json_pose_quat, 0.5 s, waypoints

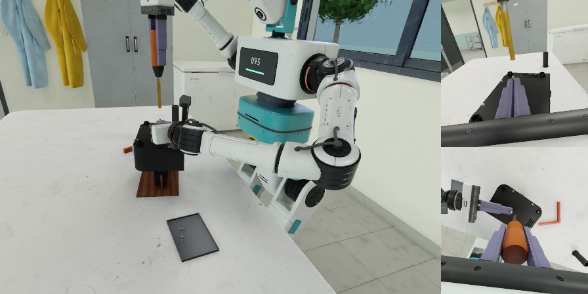R 449 -67 1165, 0 -1 -100, 8 -100 1, 36. L 454 -45 973, 0 -98 -19, -100 0 1, 2. Base. Camera 676 717 1257, -46 -79 -41, -88 48 6
{"right": {"position": [0.449, -0.067, 1.165], "rotation": [0.005, 0.999, 0.041, -0.002], "gripper": 0.036}, "left": {"position": [0.454, -0.045, 0.973], "rotation": [0.451, 0.548, -0.545, 0.447], "gripper": 0.002}, "base": [0.000, 0.000, 0.000]}

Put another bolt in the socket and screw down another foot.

{"right": {"position": [0.448, -0.054, 1.155], "rotation": [0.000, 1.000, 0.002, -0.001], "gripper": 0.000}, "left": {"gripper": 0.000}}
